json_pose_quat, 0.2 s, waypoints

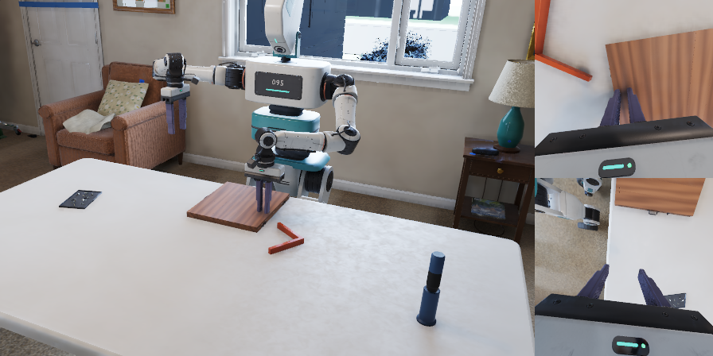R 385 -322 233, 0 1 -100, 100 0 0, 68. L 522 115 38, 0 0 -100, 2 -100 0, 16. Base. Camera 1922 715 767, -86 -36 -37, -40 92 3
{"right": {"position": [0.385, -0.322, 0.233], "rotation": [0.001, -0.709, -0.706, -0.003], "gripper": 0.068}, "left": {"position": [0.522, 0.115, 0.038], "rotation": [0.002, 1.000, 0.012, -0.002], "gripper": 0.016}, "base": [0.000, 0.000, 0.000]}

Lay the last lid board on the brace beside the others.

{"left": {"position": [0.521, 0.116, 0.043]}}
